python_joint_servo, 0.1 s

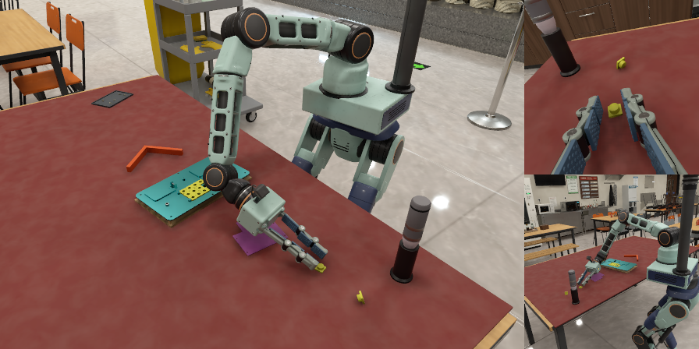R joints 17 72 22 86 56 58 33, 537 245 32, -7 92 -38, 100 7 0, 29. Torso joints 328. Base. Camera 1086 568 671, -63 -54 -56, -65 76 -1
arm.servo_j([0.301, 1.254, 0.382, 1.506, 0.983, 1.016, 0.571])
arm.gripper.move(0.029)
torso.move(0.328)
base.move(0.000, 0.000, 0.000)

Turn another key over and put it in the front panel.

arm.servo_j([0.301, 1.262, 0.385, 1.506, 0.989, 1.006, 0.564])
